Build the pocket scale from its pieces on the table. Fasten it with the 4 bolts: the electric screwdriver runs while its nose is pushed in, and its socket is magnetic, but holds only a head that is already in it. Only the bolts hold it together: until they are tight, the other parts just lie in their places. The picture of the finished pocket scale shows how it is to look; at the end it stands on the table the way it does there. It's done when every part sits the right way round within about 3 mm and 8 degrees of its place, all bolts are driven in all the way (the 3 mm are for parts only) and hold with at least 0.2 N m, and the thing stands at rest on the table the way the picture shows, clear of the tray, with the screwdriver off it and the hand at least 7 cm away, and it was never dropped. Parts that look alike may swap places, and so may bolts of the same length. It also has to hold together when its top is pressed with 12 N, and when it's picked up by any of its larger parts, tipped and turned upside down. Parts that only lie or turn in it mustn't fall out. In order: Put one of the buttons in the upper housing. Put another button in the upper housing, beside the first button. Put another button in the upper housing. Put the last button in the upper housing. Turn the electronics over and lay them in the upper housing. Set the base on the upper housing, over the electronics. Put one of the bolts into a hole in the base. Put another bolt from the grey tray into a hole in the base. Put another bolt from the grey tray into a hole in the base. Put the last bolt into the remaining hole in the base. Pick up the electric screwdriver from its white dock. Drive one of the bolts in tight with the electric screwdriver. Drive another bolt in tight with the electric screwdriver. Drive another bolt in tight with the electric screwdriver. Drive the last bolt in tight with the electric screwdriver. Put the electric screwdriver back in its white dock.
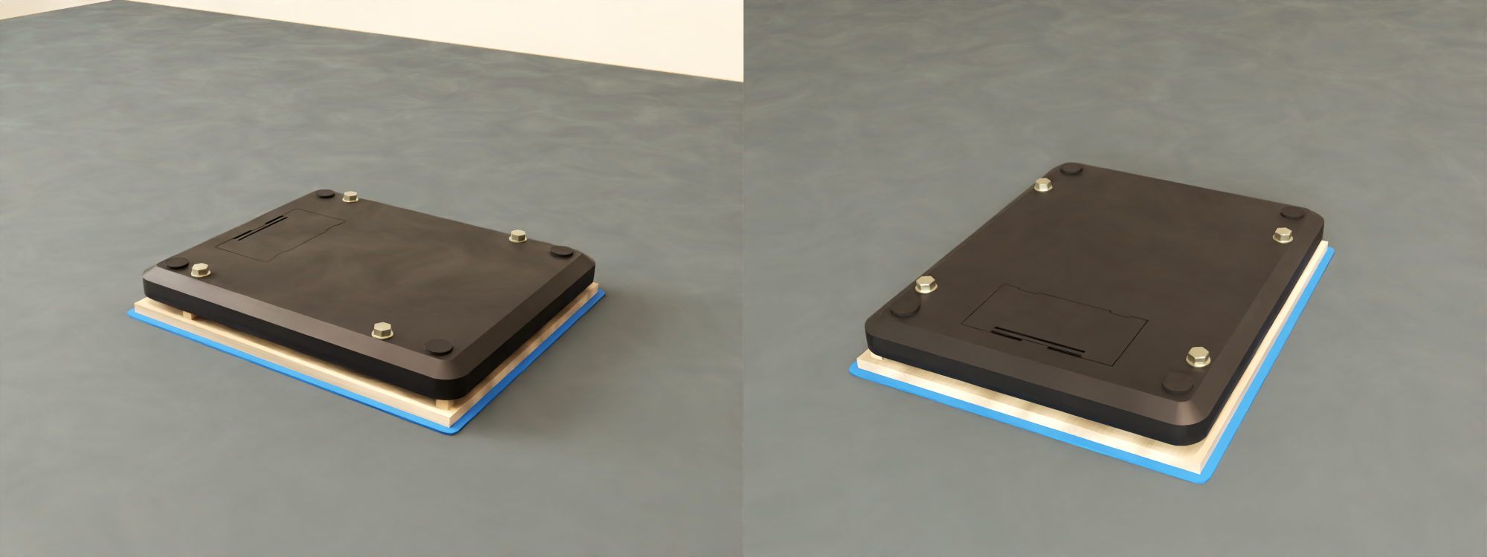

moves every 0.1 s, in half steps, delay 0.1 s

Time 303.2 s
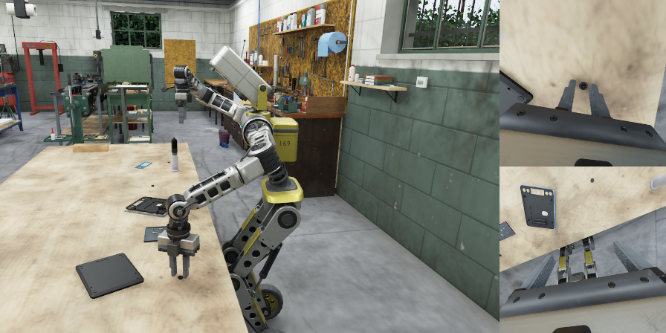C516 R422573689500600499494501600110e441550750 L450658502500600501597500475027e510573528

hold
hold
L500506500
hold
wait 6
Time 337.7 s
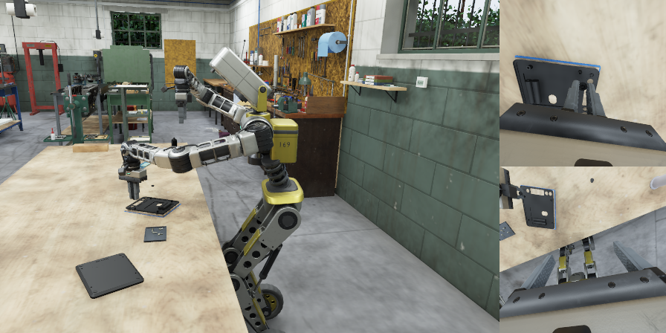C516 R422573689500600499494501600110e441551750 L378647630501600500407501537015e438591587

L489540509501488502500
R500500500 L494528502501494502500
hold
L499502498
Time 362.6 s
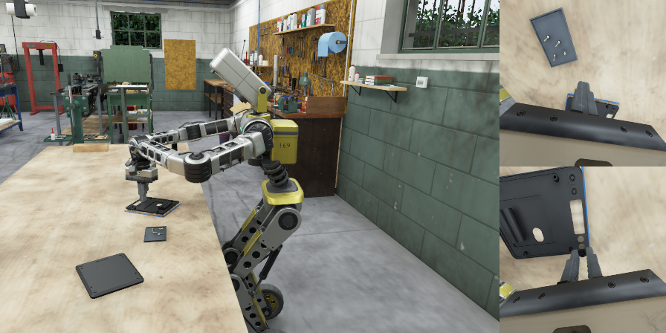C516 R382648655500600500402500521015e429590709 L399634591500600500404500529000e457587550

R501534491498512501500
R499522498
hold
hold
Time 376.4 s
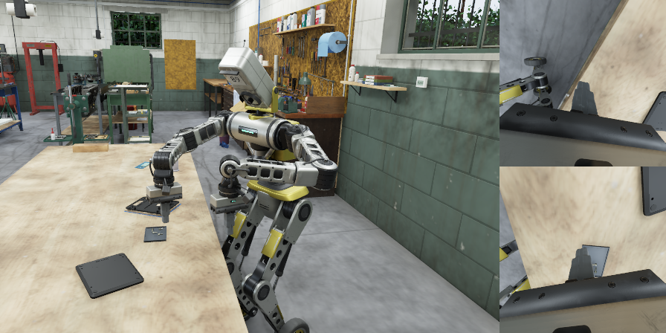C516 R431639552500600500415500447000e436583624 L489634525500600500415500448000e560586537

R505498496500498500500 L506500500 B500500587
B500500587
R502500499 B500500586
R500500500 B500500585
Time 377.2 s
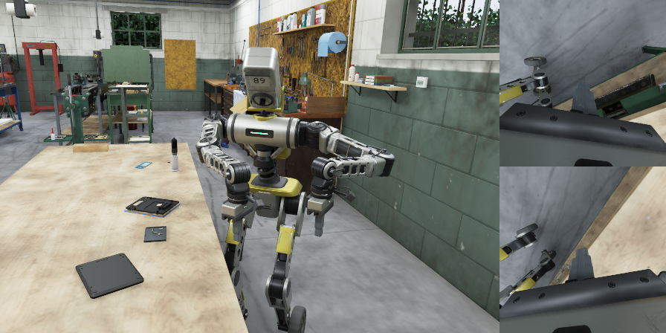C516 R495639524500600500453500412000e464583589 L559634528500600500452500412000e614586574

R487500501500502500500 L490500496 B500500574
R486502502500504500500 L490500496500502500500 B500500570
R486500502e477498496 L486500493500504500500 B500500565
R482500499499504498500 L484500492 B500500561
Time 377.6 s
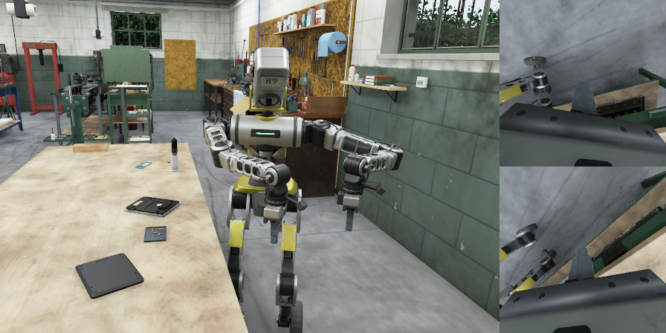C516 R523639522500600500471500404000e478583578 L585634540500600500471500404000e629586596

R481500497499504498500 L483500490499504498500 B500500556
R481500497500504500500 L485500489499504498500 B500500551
R480500498500504500500 L482500488500506500500 B500500546
R477500496500506500500 L484500487 B500500541
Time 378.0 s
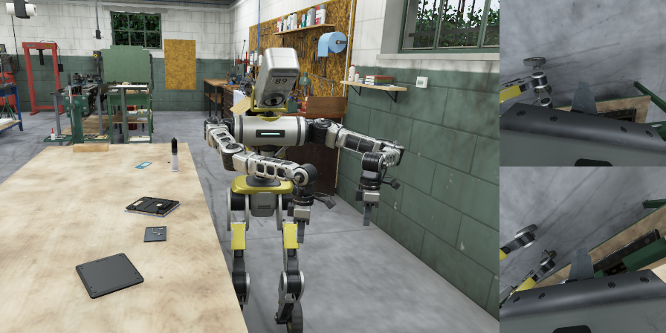C516 R542639524500600500485500401000e487583570 L601634550500600500485500401000e636587612

R477500496 L481498486500504500500 B500500535
R476500495500504500500 L481498484500506500500 B500500529
R474500494500506500500 L480500482500506500500 B500500522
R474500494500506500500 L480502482500506500500 B500500516
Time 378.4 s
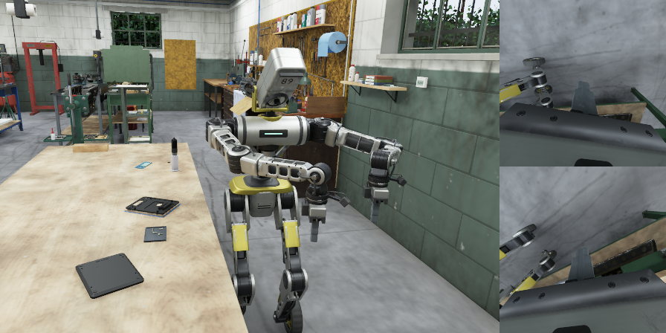C516 R552639526500600500493500400000e492584566 L608634556500600500492500400000e638587621

R474500494500506500500 L477500481500506500500 B500500510
R474500494500506500500 L480500482500506500500 B499500504
R475500493500506500500 L481500484500506500500 B492500500
R479500496 L484500487 B479500500
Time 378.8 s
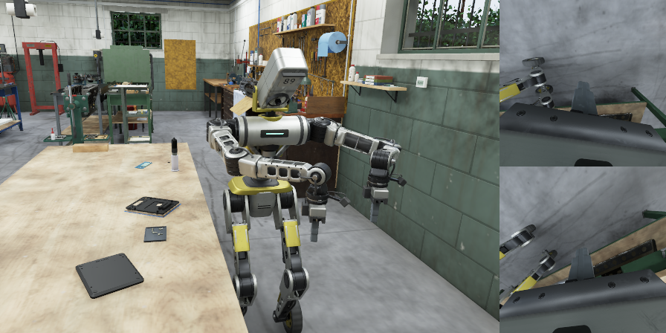C516 R551639526500600500491500400000e489585563 L607634556500600500491500400000e637588621

R487498501500502500500 L491498495 B465500500
L498496501 B453500500
R498498501 L497498499500502500500 B444500500
L498500501 B439500501
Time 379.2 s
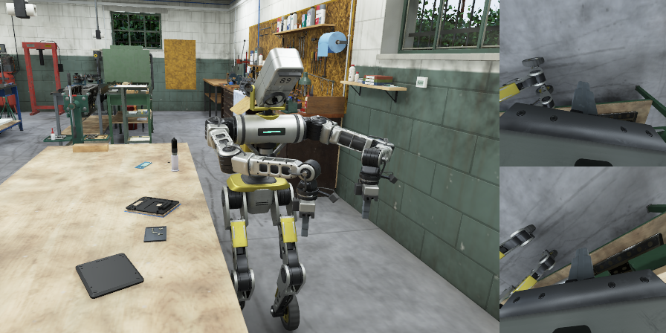C516 R545639535500600500489500401000e483586575 L603634564500600500489500401000e632588631

B438500501
B440500500
L499500498 B445500500
B454500500
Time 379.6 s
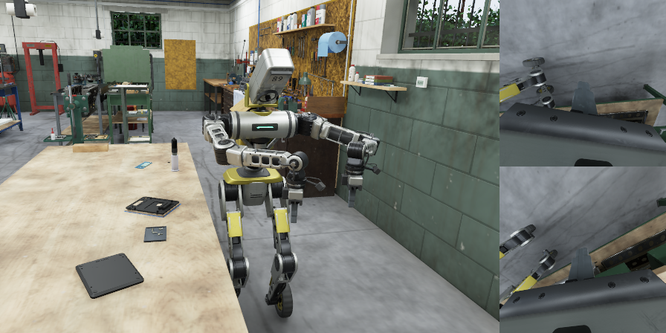C516 R538639564500600500489500401000e477586600 L596634592500600500489500401000e626588657

B465500500
B478500500
hold
R497502497 L498502496 B500500496
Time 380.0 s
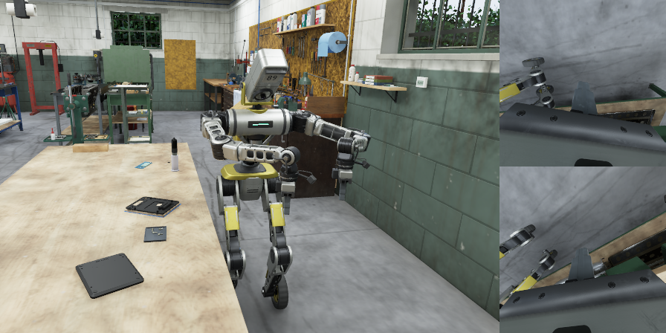C516 R534638579500600500489500401000e473586616 L592634608500600500489500401000e622588672

R490502496502502499500 L494502492500502500500 B502500489
R479500496500506500500 L484500487500504500500 B500500481
R472500496500506500500 L476498484500506500500e485492478 B499500473
R470502495500506500500 L473500481500506500500 B499500466
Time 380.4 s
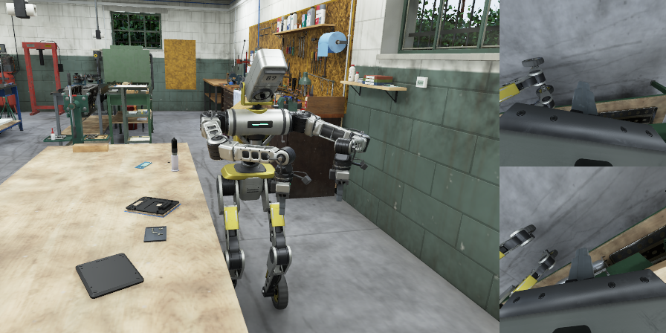C516 R528638578500600500484500401000e468586616 L587634604500600500484500401000e620588667

R468500496500506500500 L473500481500506500500 B500500459
R469500498500506500500 L473502483500506500500 B500500453
R469500498500506500500 L474500485500506500500 B500500446
R470500500500506500500 L474500489500506500500 B500500441
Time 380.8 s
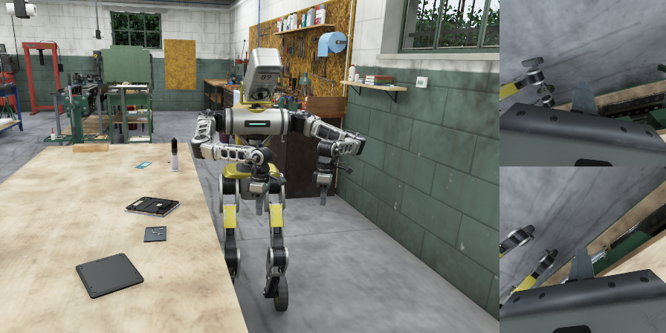C516 R506639576500600500469500405000e450587621 L568634591500600500468500405000e609587650

R472500501500506500500 L475498491499506498500 B500500435
R476500504502506499500 L477498492499506498500 B500500431
R478500505502506499500 L477500492500506500500 B500500426
R481500506500504500500 L481500495 B500500423
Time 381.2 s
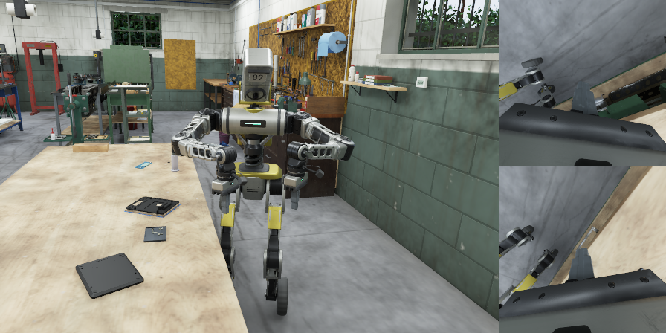C516 R474639579500600500447500415000e429587635 L538634580501600500447500415000e591587628

R483500505500504500500 L481500497498504501500 B500500420
R485500506e485494506 L485500500 B500500418
R490500506500502500500 L487500501500502500500 B500500416
R493500505500502500500 L491500499500502500500 B500500415
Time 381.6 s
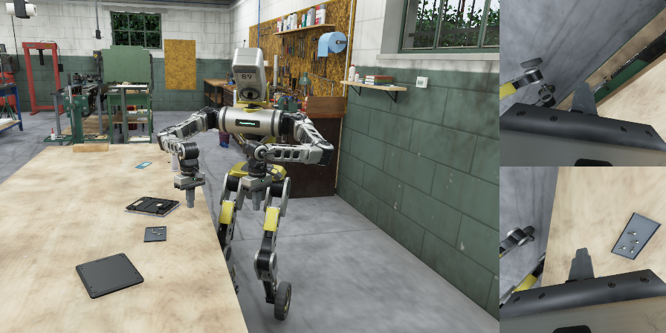C516 R440639592500600500427500432000e409587657 L502634576500600500427500432000e565587610

R495500504 L494500500 B500500415
B500500415
B500500416
R501500497 L502500499 B500500418
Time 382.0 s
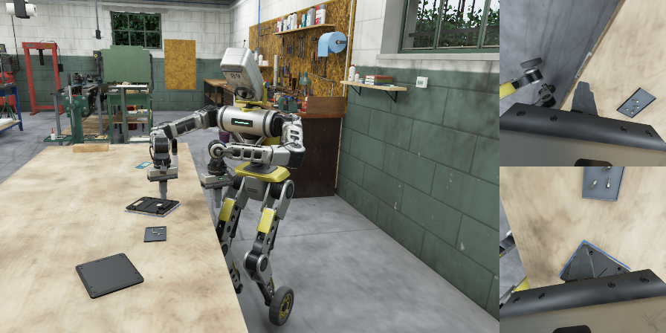C516 R411639613500600500412500453000e397587684 L466634581500600500411500454000e536587598

R504500494 L506500498 B500500421
R508500493501498502500 L509500496500498500500 B500500425
R509500490501496502500 L513500495500496500500 B500500429
R508500488500496500500 L514500492 B500500433
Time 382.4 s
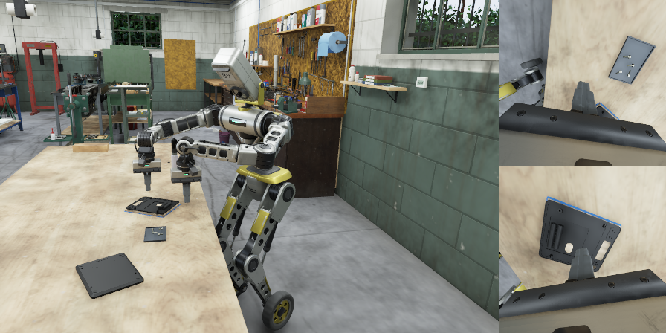C516 R391639637500600500403500475000e394587709 L438634594500600500403500475000e509587594

R509500485 L515500489500496500500 B500500437
R508500484500496500500 L515500489500496500500 B500500443
R509498479500494500500 L519500488500496500500 B500500449
R512498476500494500500 L521500483500494500500 B500500456
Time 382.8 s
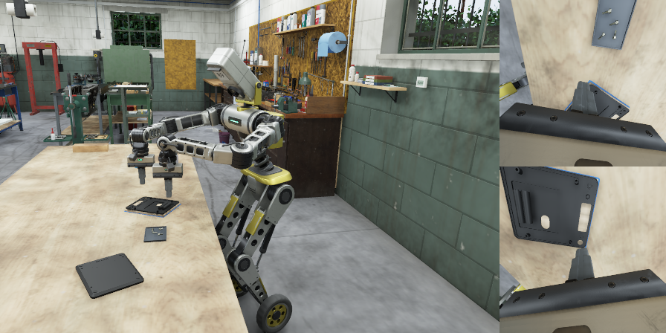C516 R380639657500600500400500491000e397587726 L419634606500600500400500491000e489588593

R511500474500494500500 L521500483500494500500 B500500462
R511500474500494500500 L522500480500494500500 B500500470
R510500472500494500500 L522500480500494500500 B500500477
R511500469501494502500 L523500478501494502500 B500500484
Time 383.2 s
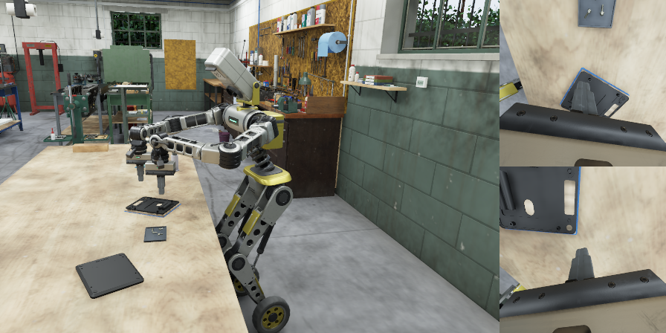C516 R376639666500600500400500498000e401586733 L412634613500600500400500499000e480588593

R513500469501494502500 L523500478500492500500 B500500492
R511500469500494500500 L524500479500492500500
R509500475500494500500 L523500482500494500500
R508500482 L516500487
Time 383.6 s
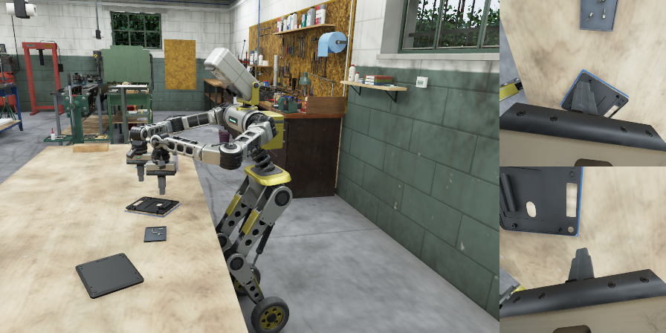C516 R377639663500600500400500497000e403586730 L414634611500600500400500496000e482588591

R505500491500498500500
L501500497
R499500498 L501500497
hold
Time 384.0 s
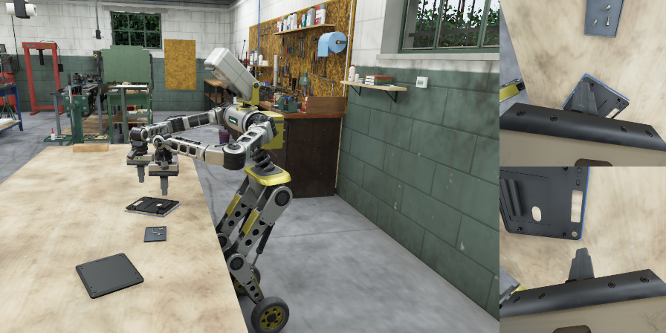C516 R378639661500600500400500494000e404586728 L416634609500600500400500495000e485588590

hold
hold
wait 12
R500500500500500500527
R498486505
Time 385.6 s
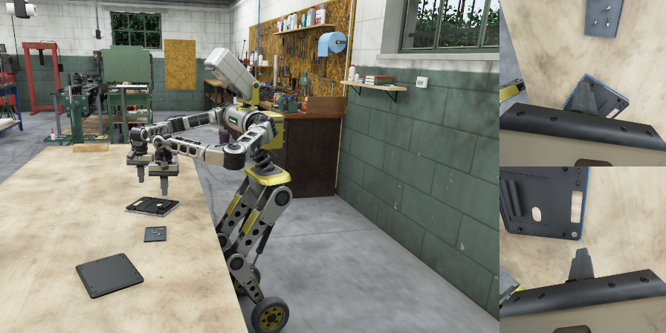C516 R378639660500600500400500495000e405586727 L416634609500600500400500495000e485588590

R494466511
R484462535
R471476566
R461490589
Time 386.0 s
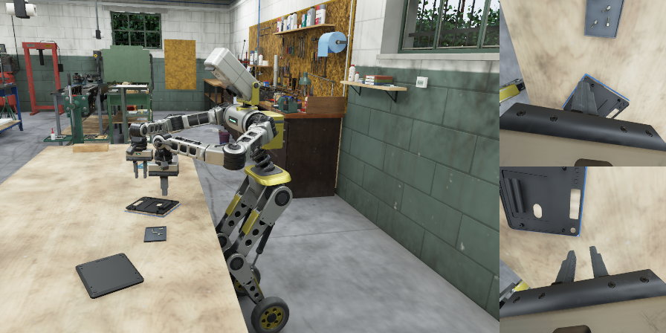C516 R377633664500600500400500494027e403584731 L416634609500600500400500495000e485588590

R460496597
R457498595
R454500594e489496578
R455500596
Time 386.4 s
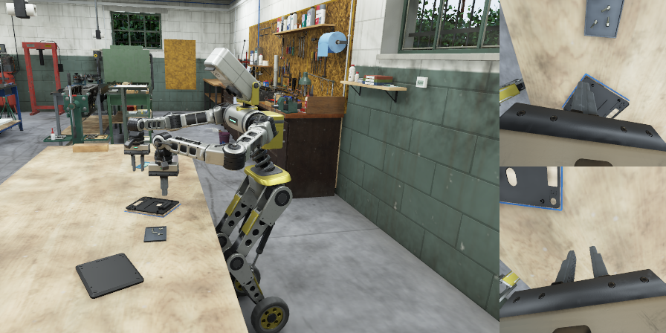C516 R368632683500600500400500495027e398585748 L416634609500600500400500495000e485588590

R456498598
R460496597
R461496596
R461496594
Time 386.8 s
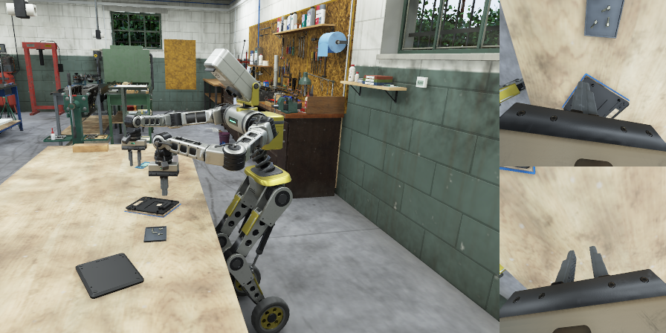C516 R359631704500600500400500494027e398584764 L416634609500600500400500495000e485588590

R459500595
R461502596e511490554
R469506597
R480506599
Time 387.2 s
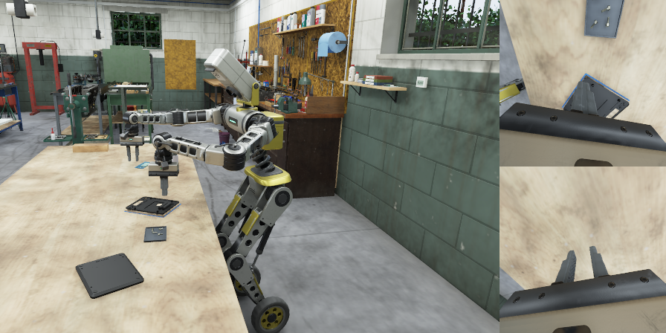C516 R350631724500600500400500494027e400583777 L416634609500600500400500495000e485588590

R493510600
R506508599
R521512599
R530514600
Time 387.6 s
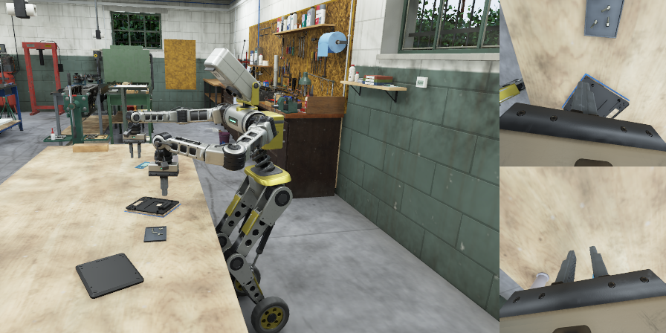C516 R348633746500600500400500495027e405583791 L416634609500600500400500495000e485588590

R536516598
R537514595
R537516595
R537516595
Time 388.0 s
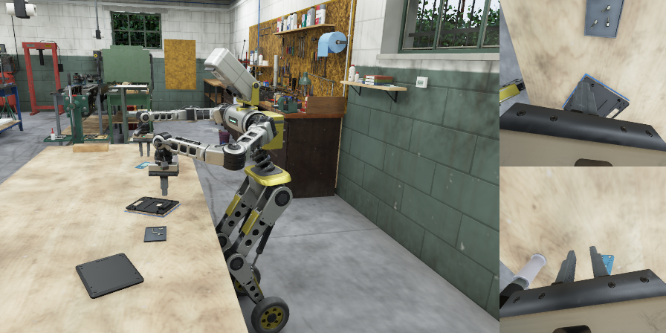C516 R355636767500600500400500494027e415582807 L416634609500600500400500495000e485588590

R539516596
R539514596
R539512596
R539512594
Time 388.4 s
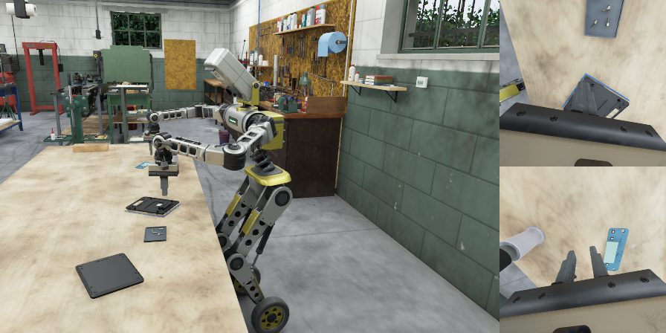C516 R363639787500600500400500495027e428578819 L416634609500600500400500495000e485588590

R537512595
R537512591
R536514589
R528520568
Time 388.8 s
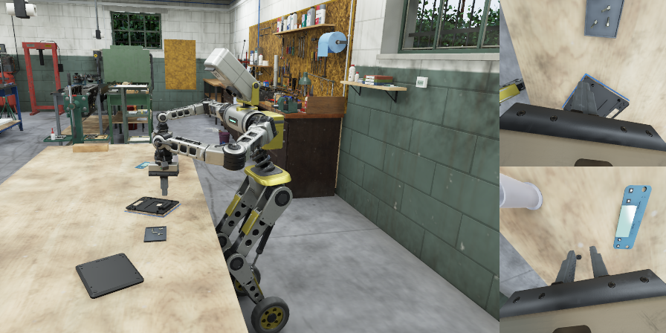C516 R370642805500600500400500494027e440572826 L416634609500600500400500495000e485588590

R519528540
R508524514
R502512506
hold
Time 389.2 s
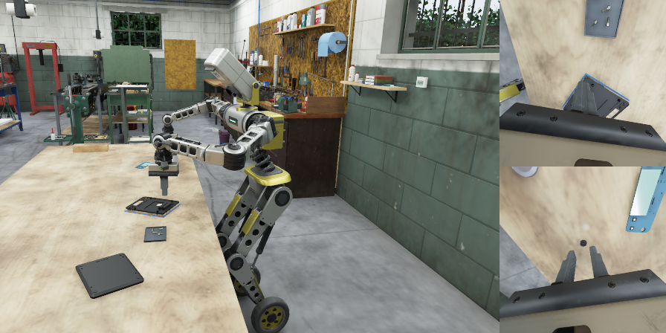C516 R376647817500600500400500495027e444570828 L416634609500600500400500495000e485588590

hold
hold
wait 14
R500496500500502500500
R500484500500512500500
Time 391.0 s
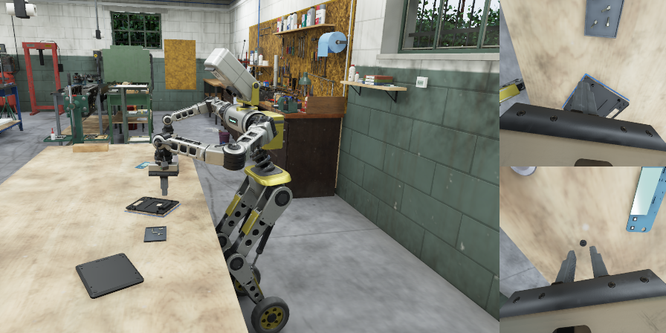C516 R376647818500600500400500495027e444570828 L416634609500600500400500495000e485588590

R498480501500526500500
R497512503500544500500
R497548503500554500500
R501562502500540500500
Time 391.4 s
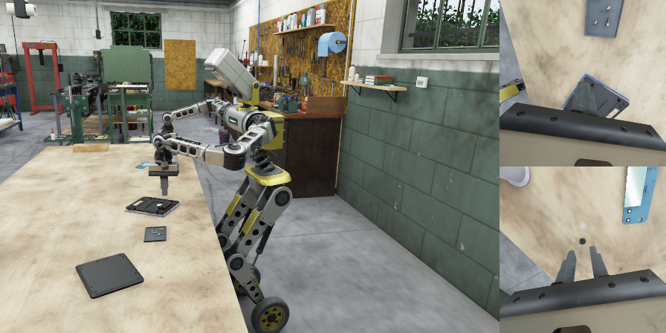C516 R375646818500600500401500513027e444570828 L416634609500600500400500495000e485588590

R503552501500518500500
R502540499500506500500
R499530498
R499522498
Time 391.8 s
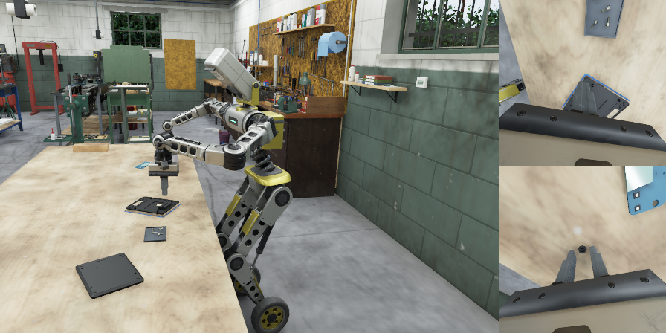C516 R376657818500600500405500532027e441572826 L416634609500600500400500495000e485588590

R500516500
R500510500
hold
hold
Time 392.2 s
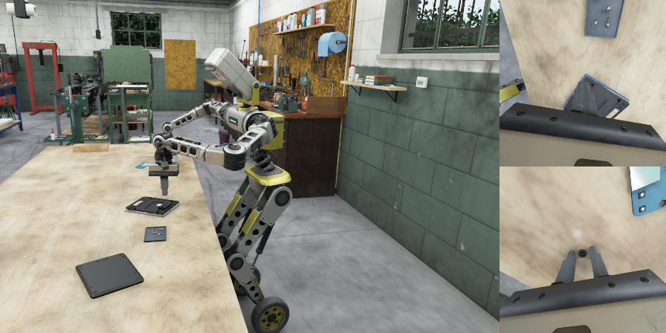C516 R375659818500600500405500532027e440573826 L416634609500600500400500495000e485588590

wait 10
R500508500500500500500
R498504501500506500500
R497500499500510500500
hold
